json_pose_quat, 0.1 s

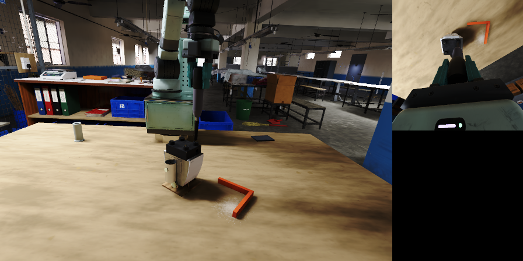R 462 134 354, 0 0 -100, 49 87 0, 37. Camera 1076 125 413, -95 1 -32, 0 100 4
{"arm": {"position": [0.462, 0.134, 0.354], "rotation": [0.001, -0.255, -0.967, 0.002], "gripper": 0.037}}

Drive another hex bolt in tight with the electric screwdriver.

{"arm": {"gripper": 0.000}}
